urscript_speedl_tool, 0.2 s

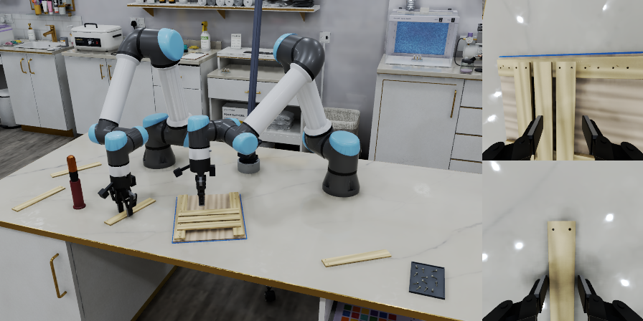R -448 880 1534, 0 100 0, -79 0 61, 45. L -157 825 1513, 1 98 -19, -8 19 98, 56. Camera 905, -1 41 91, 100 2 0

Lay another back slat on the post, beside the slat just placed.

speedl(in_tool([0.000, 0.000, 0.000, 0.00, 0.00, 0.00]), a=5) # right
rq_move(137) # right
speedl(in_tool([0.000, 0.000, 0.000, 0.00, 0.00, 0.00]), a=5) # left
rq_move(88) # left
